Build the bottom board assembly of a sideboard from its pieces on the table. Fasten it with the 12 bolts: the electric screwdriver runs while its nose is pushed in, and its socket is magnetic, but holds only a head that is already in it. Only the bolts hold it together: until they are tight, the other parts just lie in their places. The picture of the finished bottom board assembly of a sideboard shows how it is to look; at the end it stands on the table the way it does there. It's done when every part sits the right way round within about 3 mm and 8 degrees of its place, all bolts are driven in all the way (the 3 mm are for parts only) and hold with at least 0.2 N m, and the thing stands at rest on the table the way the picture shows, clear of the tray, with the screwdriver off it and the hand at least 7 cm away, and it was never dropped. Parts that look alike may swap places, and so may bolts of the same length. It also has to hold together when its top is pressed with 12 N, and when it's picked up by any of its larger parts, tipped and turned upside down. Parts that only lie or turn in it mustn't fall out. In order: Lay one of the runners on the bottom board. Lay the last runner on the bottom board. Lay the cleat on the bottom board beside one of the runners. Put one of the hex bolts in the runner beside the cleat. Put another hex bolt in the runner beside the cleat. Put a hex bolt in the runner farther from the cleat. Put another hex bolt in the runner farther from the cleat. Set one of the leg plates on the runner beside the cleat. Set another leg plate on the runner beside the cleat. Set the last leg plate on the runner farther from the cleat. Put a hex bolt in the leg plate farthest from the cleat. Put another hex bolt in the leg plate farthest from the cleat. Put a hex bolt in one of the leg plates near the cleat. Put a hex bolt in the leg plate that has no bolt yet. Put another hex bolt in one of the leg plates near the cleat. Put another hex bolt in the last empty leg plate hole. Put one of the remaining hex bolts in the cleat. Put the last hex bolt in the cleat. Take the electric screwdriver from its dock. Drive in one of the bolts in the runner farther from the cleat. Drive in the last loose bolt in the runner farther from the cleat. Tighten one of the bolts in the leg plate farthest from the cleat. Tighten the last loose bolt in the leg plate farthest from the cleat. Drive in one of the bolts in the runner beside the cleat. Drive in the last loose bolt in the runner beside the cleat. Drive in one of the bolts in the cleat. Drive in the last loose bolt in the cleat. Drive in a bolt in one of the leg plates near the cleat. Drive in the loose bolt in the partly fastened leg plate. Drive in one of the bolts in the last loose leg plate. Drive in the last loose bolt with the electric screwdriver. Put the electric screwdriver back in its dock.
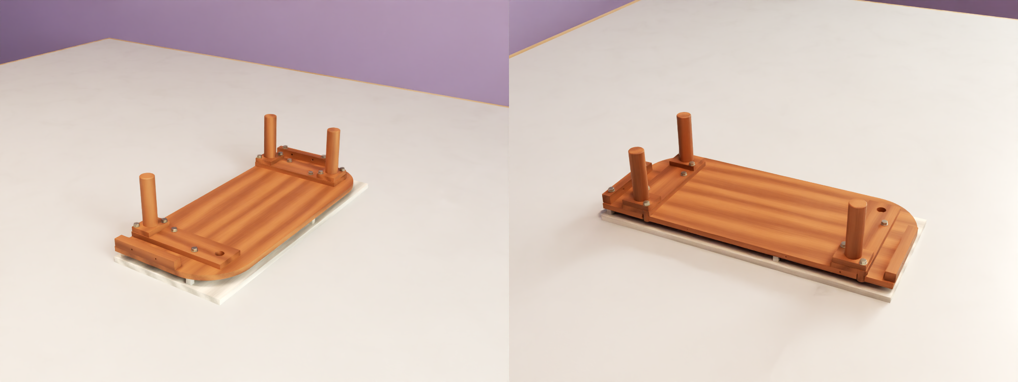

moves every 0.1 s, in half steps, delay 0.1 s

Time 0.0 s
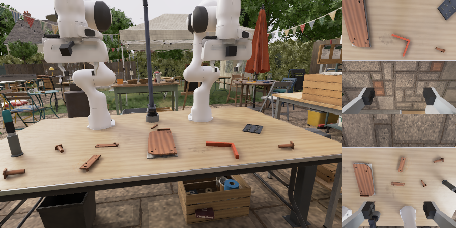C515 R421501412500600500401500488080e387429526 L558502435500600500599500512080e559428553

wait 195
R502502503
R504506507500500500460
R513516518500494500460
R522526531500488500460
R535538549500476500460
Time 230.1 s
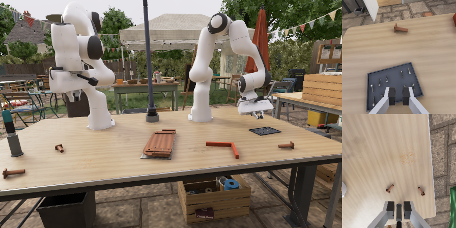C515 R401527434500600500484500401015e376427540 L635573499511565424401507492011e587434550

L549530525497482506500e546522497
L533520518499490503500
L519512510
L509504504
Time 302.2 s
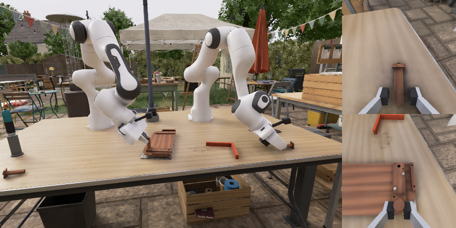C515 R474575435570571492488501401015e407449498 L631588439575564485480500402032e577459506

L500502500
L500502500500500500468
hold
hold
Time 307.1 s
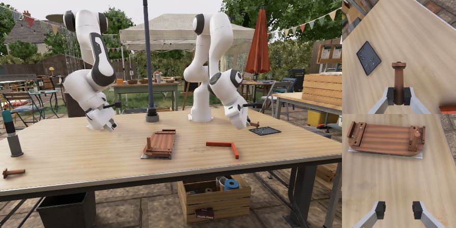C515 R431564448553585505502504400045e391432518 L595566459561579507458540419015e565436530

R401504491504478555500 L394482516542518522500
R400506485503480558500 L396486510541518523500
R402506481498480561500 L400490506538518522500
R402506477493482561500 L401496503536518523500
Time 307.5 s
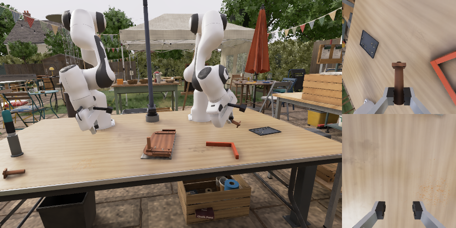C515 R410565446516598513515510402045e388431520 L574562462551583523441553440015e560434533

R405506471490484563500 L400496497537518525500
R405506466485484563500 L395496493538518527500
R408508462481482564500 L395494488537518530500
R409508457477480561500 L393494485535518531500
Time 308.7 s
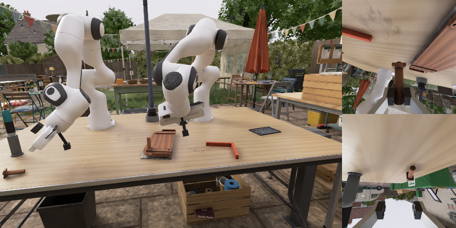C515 R357571417430565470540500408045e391442500 L513560448517573566402518505015e552458504

R467522445 L432512440520510523500
R479516459 L445516439514506517500
R490510474 L460526454510504510500
R497504486 L475532468
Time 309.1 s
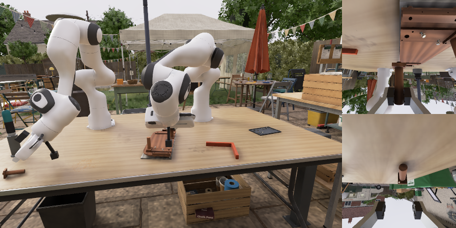C515 R351575406430565470540500408045e391450491 L500563436510567573401501512015e546479493

L487532485
L494524494500500500500
L498514497
L496506497
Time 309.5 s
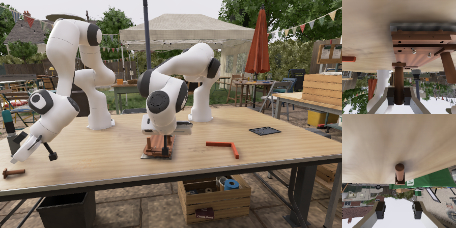C515 R351575405430564469540500409045e391451490 L497568433510566575401500513015e541492490

hold
hold
hold
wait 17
L500502500498500501500
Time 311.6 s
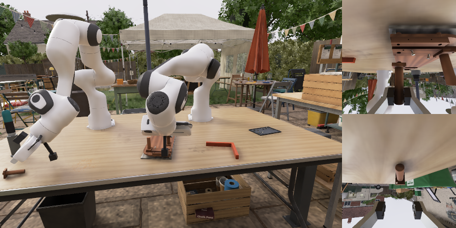C515 R351575405430564469540500409045e391451490 L497569432510566574401500513015e541492490

L501506502494500501500
L501508502488500502500
L500512504480500502500
L501516506476500502500
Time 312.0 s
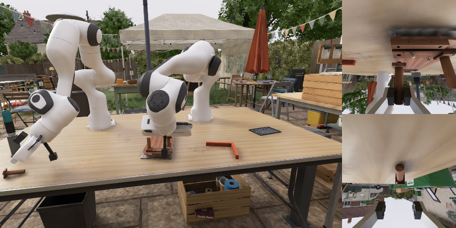C515 R351575405430564469540500409045e391451490 L497570433509570571401500513015e542488491

L501516506479500503500
L504512503483498503500
L501510502
L501506502497500502500
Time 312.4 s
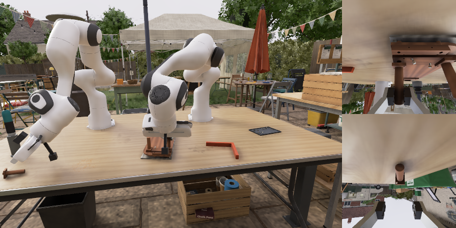C515 R351575405430564469540500409045e391451490 L497573434508579561401501512015e546478493

hold
L501500502
L500502504
L499502503502500499500
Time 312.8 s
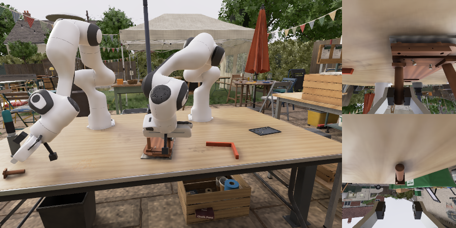C515 R351575405430564469540500409045e391451490 L497574434508579560401500513015e547477494

L498500501503500498500
L499500498508500498500
L499500498511500499500
L500502496513500499500
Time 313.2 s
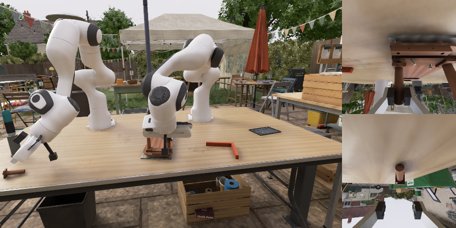C515 R351575405430564469540500409045e391451490 L497574434508577563401501513015e546478493

L500502496515500498500
L500504496514500497500
L500502496514500497500
L500502496512500498500
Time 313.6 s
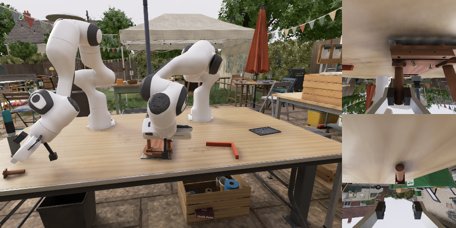C515 R351575405430564469540500409045e391451490 L497574433509571570401501512015e544487491

L500502496509500500500
L501500497506502499500
hold
hold
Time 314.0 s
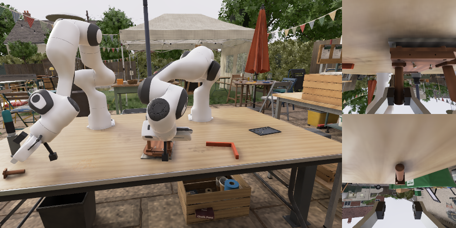C515 R351575405430564469540500409045e391451490 L497574433510566574401500513015e541494490

hold
hold
hold
hold
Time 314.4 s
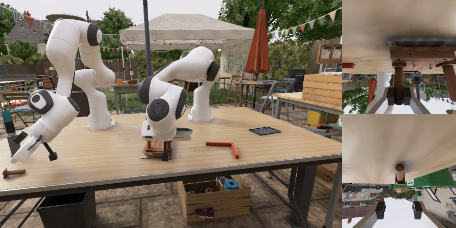C515 R351575405430564469540500409045e391451490 L497574433510566574401500513015e540495490

hold
L500502500
hold
L500504500
L500506500
L500506500
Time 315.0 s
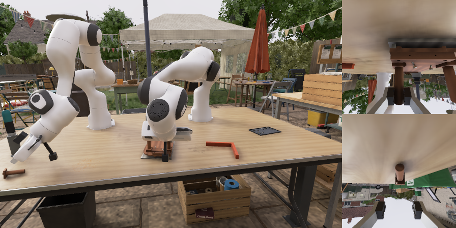C515 R351575405430564469540500409045e391451490 L497574433510566574401500513015e540495490

L500504500
hold
hold
hold
hold
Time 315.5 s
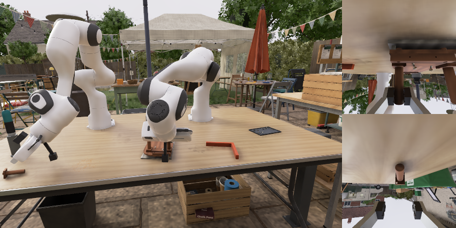C515 R351575405430564469540500409045e391451490 L497575433510566574401500513015e540496490

hold
hold
hold
hold
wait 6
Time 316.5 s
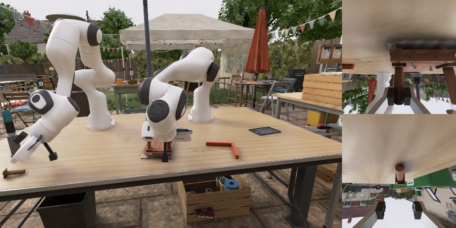C515 R351575405430564469540500409045e391451490 L497575433510566574401500513015e540496490

hold
hold
hold
hold
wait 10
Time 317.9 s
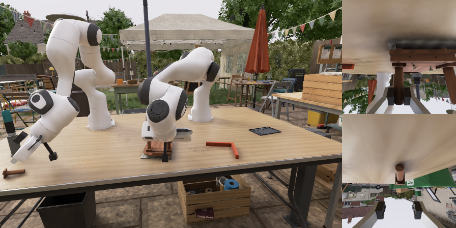C515 R351575405430564469540500409045e391451490 L497575433510566574401500513015e540496490

hold
hold
hold
hold
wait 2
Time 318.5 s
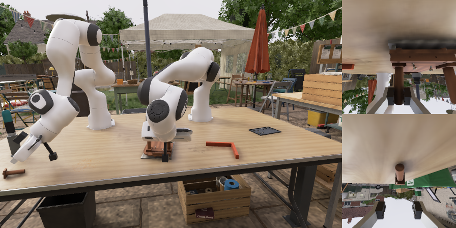C515 R351575405430564469540500409045e391451490 L497575433510566574401500513015e540496490

hold
hold
hold
hold
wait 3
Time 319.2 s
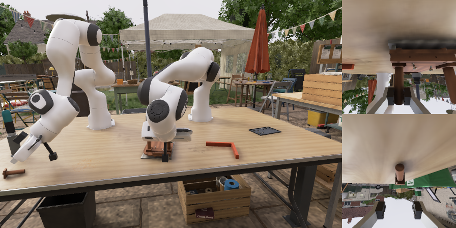C515 R351575405430564469540500409045e391451490 L497575433510566574401500513015e540496490

hold
hold
hold
hold
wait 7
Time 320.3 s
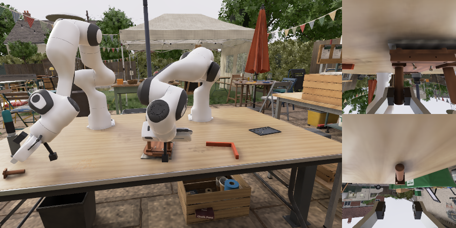C515 R351575405430564469540500409045e391451490 L497575433510566574401500513015e540496490

hold
hold
hold
hold
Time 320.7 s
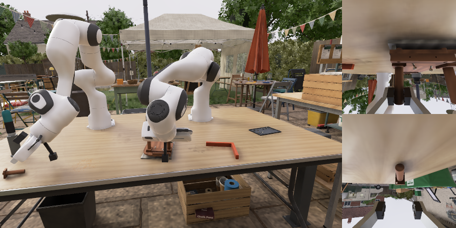C515 R351575405430564469540500409045e391451490 L497575433510566574401500513015e540496490

hold
hold
hold
hold
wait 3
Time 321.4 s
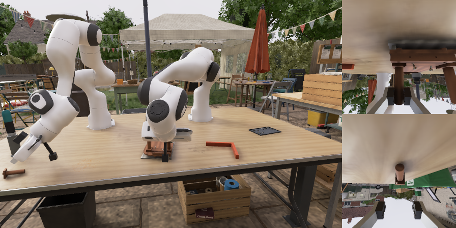C515 R351575405430564469540500409045e391451490 L497575433510566574401500513015e540496490

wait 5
R500504500
R500508500
R502518499500498500488
R502530499500496500500
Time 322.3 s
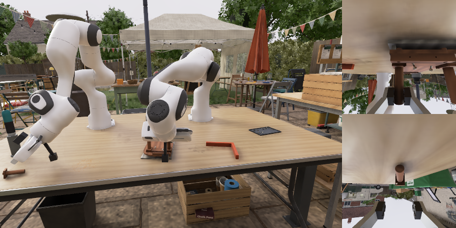C515 R351576405430564469540500409045e391451489 L497575433510566574401500513015e540496490

R503540501500496500500
R501542502500496500500
R500536500
R498530501
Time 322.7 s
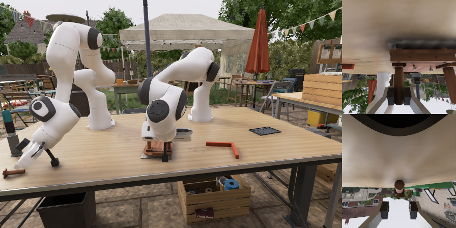C515 R351583405431564467543500410033e392456485 L497575433510566574401501513015e540496490

R499520498
R499514498
R500510500
hold
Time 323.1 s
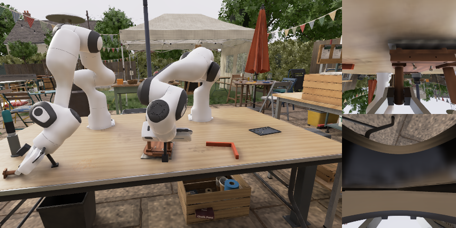C515 R351588405431564467543500410033e392459483 L497575433510566574401500513015e540496490

R502500499
hold
R502500499500500500468
R500500500
hold
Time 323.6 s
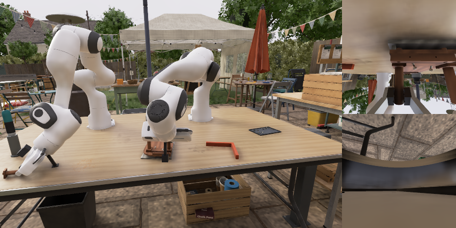C515 R351589405431564467543500410033e393460482 L497575433510566574401501513015e540496490

hold
hold
hold
hold
hold
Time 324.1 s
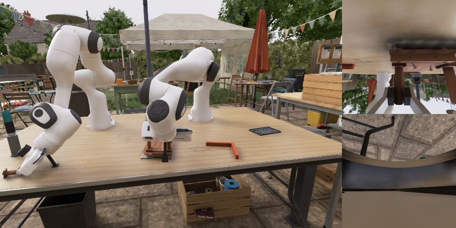C515 R351589405431564467543500410015e393460482 L497575433510566574401501513015e540496490

hold
hold
hold
hold
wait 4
